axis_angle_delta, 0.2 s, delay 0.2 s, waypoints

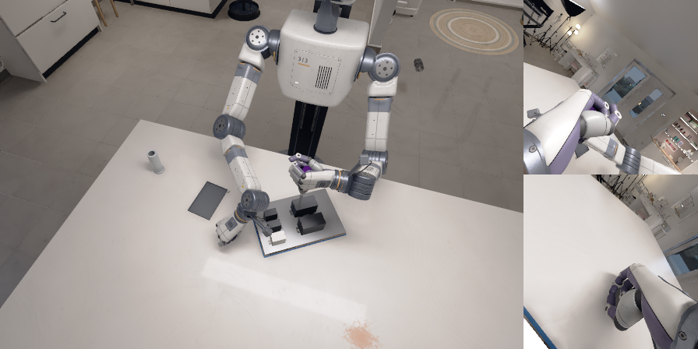R 688 -134 755, -4 -9 -99, 80 -60 2, 0, tips 18 41 104, 19 55 106, 7 45 63, -10 43 56, -22 42 50. L 511 13 1093, -48 -87 1, -87 48 -15, 0, tips 36 -65 102, 20 -36 70, 6 -35 70, -9 -29 68, -21 -28 67. Base. Camera 1045 81 1784, -54 -16 -83, -30 95 2

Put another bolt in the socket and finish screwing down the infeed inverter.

right position: 0.0 0.0 0.4; rotation: -0.02 0.39 0.92 0.6; thumb: 0.0 0.3 -0.1; index: 0.1 -0.4 -0.1; middle: 0.0 -0.1 0.1; ring: 0.0 0.0 0.0; little: 0.0 0.0 0.0
left position: 0.0 -0.1 0.0; rotation: 0.87 -0.48 -0.06 0.4; thumb: -0.2 -0.3 -0.2; index: 0.2 -0.7 -1.3; middle: 0.1 -0.8 -1.4; ring: -0.1 -1.3 -1.9; little: -0.2 -1.3 -2.0
base: 0.0 -0.1 0.0
